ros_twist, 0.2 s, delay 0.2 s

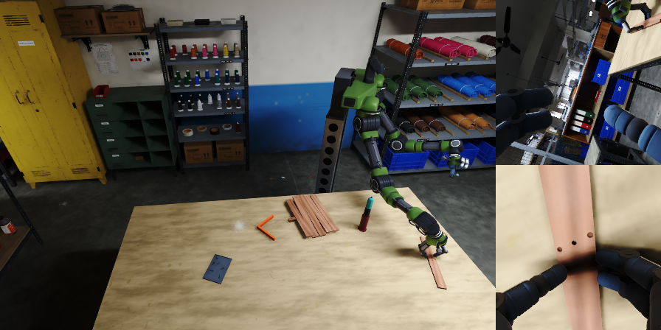R 534 -710 773, 10 1 -99, -98 -19 -10, 27, tips 0 -19 138, 12 24 142, -12 25 141. L 657 -160 967, 13 -99 10, -20 -12 -97, 45, tips 0 32 129, 12 -30 130, -12 -30 131. Base. Camera 102 -1952 2000, -35 74 -57, 91 42 -1

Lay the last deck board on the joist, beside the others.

right_twist: {linear: {x: 0.000, y: 0.000, z: 0.000}, angular: {x: 0.00, y: 0.00, z: 0.00}}
right_gripper: {position: 0.011}
right_thumb: {thumb_x: 0.000, thumb_y: -0.005, thumb_z: 0.006}
right_index: {index_x: 0.000, index_y: 0.010, index_z: 0.008}
right_middle: {middle_x: 0.000, middle_y: 0.009, middle_z: 0.009}
left_twist: {linear: {x: 0.000, y: -0.002, z: 0.000}, angular: {x: 0.00, y: 0.00, z: 0.00}}
left_gripper: {position: 0.045}
left_thumb: {thumb_x: 0.000, thumb_y: 0.000, thumb_z: 0.000}
left_index: {index_x: 0.000, index_y: 0.000, index_z: 0.000}
left_middle: {middle_x: 0.000, middle_y: 0.000, middle_z: 0.000}
cmd_vel: {linear: {x: 0.000, y: 0.000}, angular: {z: 0.00}}
